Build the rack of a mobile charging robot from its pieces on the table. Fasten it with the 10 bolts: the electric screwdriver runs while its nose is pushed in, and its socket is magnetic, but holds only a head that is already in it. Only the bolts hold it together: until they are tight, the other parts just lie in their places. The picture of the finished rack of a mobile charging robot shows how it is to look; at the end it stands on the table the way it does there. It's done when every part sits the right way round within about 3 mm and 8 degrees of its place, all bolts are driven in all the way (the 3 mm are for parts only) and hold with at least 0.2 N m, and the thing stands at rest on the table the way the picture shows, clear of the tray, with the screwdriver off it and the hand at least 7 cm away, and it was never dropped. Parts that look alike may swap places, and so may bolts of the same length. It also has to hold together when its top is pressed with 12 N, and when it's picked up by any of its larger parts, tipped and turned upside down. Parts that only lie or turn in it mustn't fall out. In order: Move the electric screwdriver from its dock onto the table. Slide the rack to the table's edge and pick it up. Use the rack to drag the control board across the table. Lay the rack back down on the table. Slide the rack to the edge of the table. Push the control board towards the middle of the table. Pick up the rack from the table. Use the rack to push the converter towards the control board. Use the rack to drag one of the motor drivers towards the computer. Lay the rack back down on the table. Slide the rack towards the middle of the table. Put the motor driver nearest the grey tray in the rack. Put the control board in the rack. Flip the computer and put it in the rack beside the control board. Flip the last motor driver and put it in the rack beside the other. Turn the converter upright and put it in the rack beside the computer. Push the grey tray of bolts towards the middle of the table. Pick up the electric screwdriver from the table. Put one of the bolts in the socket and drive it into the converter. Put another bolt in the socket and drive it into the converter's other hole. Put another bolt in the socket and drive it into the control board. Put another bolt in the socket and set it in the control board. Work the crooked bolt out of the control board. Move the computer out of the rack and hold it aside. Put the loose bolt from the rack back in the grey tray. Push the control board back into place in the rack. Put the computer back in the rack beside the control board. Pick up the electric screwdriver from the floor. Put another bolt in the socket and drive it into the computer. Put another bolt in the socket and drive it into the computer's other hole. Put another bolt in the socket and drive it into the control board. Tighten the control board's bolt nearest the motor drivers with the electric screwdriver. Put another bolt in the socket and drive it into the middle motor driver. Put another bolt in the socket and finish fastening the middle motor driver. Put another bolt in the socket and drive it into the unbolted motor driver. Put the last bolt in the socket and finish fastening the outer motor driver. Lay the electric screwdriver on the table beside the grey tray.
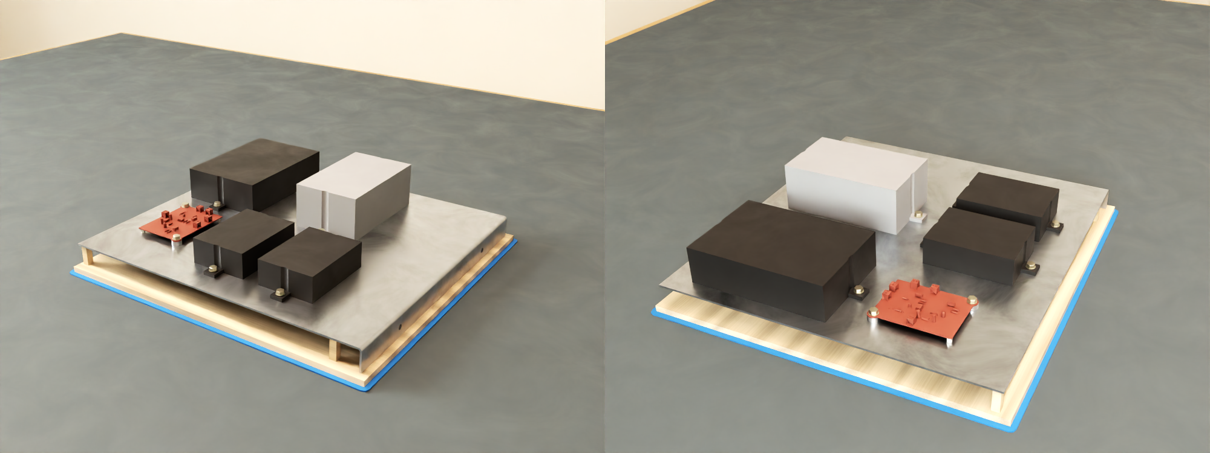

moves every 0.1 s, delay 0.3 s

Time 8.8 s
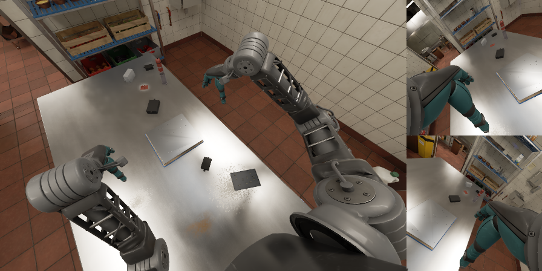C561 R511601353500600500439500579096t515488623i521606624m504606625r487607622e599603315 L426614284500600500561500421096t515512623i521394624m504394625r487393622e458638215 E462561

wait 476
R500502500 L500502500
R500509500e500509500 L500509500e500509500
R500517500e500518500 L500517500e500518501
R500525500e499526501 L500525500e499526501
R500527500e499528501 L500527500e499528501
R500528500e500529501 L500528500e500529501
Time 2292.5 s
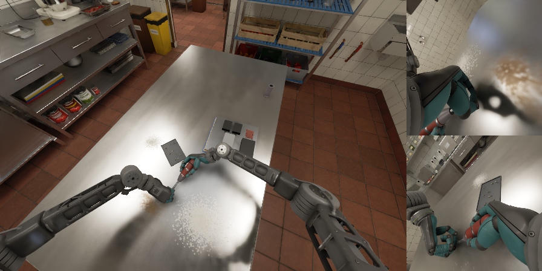C558 R478666300442532425435537566027t514526624i523567625m507568625r489543556e587618262 L459677279524594524425502566000t517459605i519450607m507455563r490457556e370608227 E501558

R499500499
R500500501 Lt501497499i501502498m500500502r500501501
R500500501 Lt500503500i499495500m500501505r500501505
Re500498502 Lt500507501i499490500m499500507r501504507
L502500502t499508502i498490501m499500506r501502507
L501500502t499507502i499493501m500500503r500501505
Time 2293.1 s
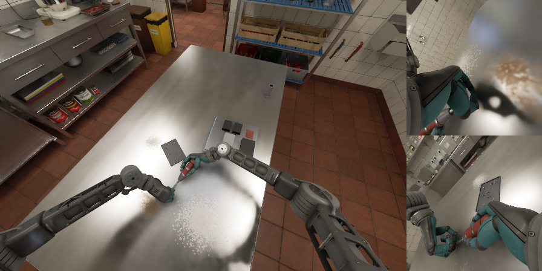C558 R478666301442531425435537566027t515526624i523567625m507568625r489543556e587618262 L459677279524594524425502566000t518459605i520450607m507455564r490458557e370608227 E501558

Lt498505501m500500502
Lt500502500m500500502
Lt500499500
Li500501500m500500502
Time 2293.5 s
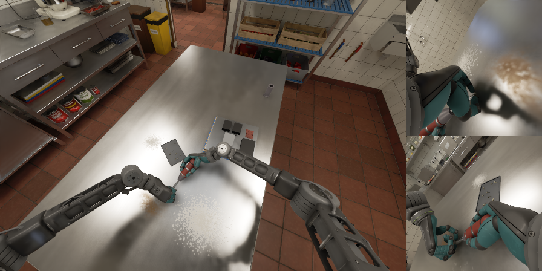C558 R478666301442531425435537566027t515526624i523567625m507568625r489543556e587618263 L460677279524594525425502566005t518467607i518439608m506456571r490460565e371608227 E501558

hold
Lm500501501
Lm500501501
hold
hold
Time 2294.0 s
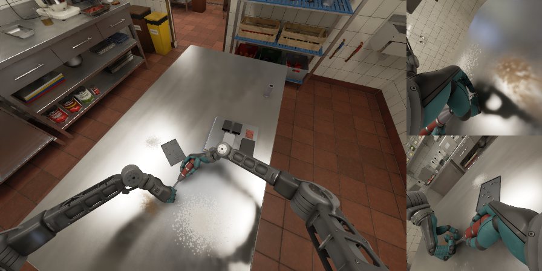C558 R478666301442531425435537566027t515526624i523567625m507568625r489543556e587618263 L460677279524594525425502566004t518467607i518440608m506457574r490460566e371608227 E501558

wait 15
Rm499486495
hold
hold
hold
hold
Rt504531489
hold
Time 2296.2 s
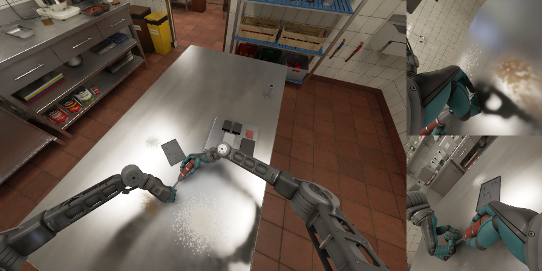C558 R478666301442531425435537566027t515526624i523568625m506568625r489543556e587618263 L460677279524594525425502566003t518467607i518440608m506457574r490460566e371608227 E501558

hold
hold
hold
hold
Rt503531489
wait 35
Rt503531489
hold
hold
hold
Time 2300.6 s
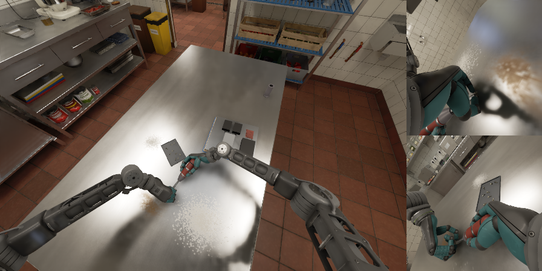C558 R478666301442531425435537566027t515526624i523567625m506568626r489543556e587618263 L460677279524594525425502566003t518467607i518440608m506457574r490460566e371608227 E501558

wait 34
Lt500498500i500501500
R505496506 Lt500498499i500502499
R512491513 Lt501496498i501504498m500500497r500499498
R520482522 L500492500t500495497i501506497r500500497
R524474528t505531489 L500481500m500500497r500500497
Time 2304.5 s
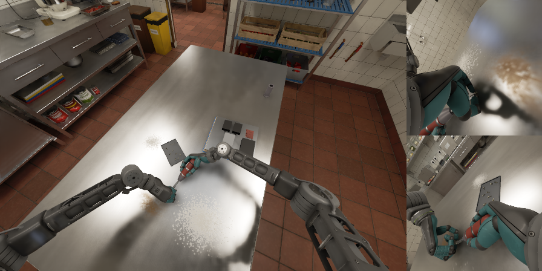C558 R478666301442531425435537566027t514526624i523567625m506568626r489543556e587618263 L460677279524594525425502566003t518467607i518440608m506457574r490460566e371608227 E501558

R526470531 L496469497t499502502i499497502m500500502r500500502
R525470531 L492460491t500504502
R521475525 L488456487i499496502r500500503
R515481517 L487458485
